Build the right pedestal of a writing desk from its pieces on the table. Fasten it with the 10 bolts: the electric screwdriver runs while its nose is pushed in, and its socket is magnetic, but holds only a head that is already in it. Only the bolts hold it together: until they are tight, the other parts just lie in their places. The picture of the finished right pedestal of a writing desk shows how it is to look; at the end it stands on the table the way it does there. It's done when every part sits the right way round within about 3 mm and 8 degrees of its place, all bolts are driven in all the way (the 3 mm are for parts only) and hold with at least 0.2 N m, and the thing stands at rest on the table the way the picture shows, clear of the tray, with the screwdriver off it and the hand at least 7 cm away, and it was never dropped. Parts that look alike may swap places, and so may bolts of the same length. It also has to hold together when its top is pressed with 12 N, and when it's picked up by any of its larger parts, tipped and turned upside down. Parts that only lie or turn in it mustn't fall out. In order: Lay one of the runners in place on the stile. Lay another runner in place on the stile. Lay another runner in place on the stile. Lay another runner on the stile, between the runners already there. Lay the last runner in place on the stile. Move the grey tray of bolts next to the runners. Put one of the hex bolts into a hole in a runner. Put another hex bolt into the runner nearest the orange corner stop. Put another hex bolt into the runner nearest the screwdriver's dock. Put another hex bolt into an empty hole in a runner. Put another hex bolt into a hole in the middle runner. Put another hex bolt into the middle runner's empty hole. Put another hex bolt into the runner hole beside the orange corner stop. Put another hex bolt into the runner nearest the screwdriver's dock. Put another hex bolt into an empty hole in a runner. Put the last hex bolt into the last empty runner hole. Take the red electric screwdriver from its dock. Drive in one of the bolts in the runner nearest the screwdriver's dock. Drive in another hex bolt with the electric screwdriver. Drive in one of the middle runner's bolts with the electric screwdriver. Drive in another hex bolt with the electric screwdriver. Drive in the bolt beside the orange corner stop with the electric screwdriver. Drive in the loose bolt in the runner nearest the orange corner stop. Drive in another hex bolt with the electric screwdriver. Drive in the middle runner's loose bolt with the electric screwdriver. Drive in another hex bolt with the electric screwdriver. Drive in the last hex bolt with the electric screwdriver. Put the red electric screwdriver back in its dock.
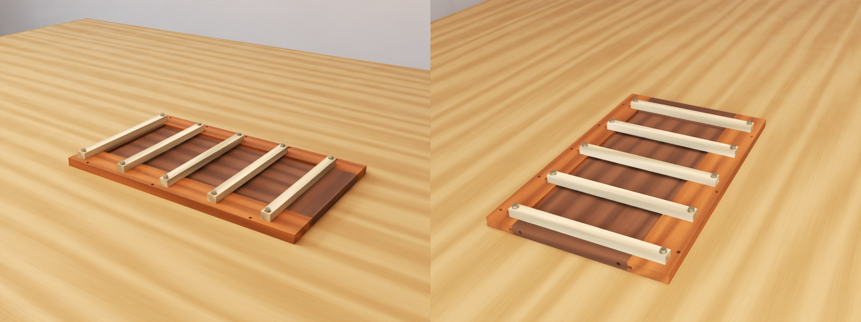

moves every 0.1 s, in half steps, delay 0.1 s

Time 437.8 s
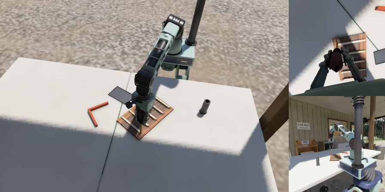C548 R507721406499600498421501561030e546635485

hold
hold
hold
R500512500
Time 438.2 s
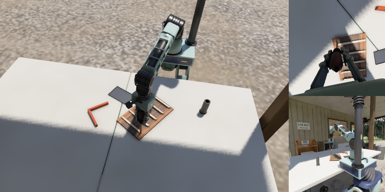C548 R507721406499600498421501561030e546635485

hold
hold
hold
hold
